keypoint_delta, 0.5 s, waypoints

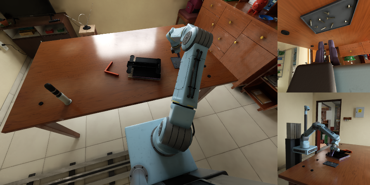R 337 570 729, 48 88 -1, 0 1 100, 12. Base. Camera 666, 0 84 54, 100 0 0

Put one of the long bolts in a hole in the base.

R514484510468515515463515506
